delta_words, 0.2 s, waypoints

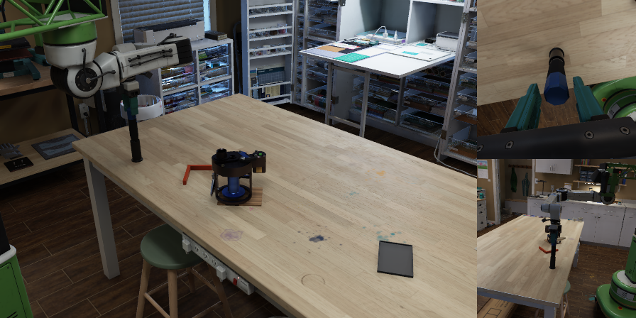R -442 674 1827, 0 100 0, 62 0 -79, 48. Base. Camera 896, -1 44 90, 100 2 0

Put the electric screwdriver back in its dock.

R up 34 tipaway 0 B500500500
